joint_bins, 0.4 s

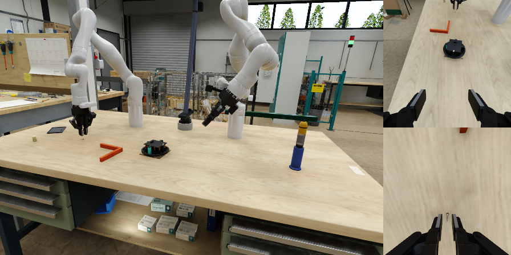R joints -43 37 -34 121 40 33 60, 399 -451 53, -1 -2 -100, 98 -18 0, 18. L joints 13 31 38 107 -55 77 -39, 471 236 200, 0 -61 -79, -100 0 0, 76. Camera 1278 377 410, -93 -24 -29, -26 96 3

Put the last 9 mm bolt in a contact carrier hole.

91 117 125 117 104 144 140 90 128 128 128 128 128 128 128 226
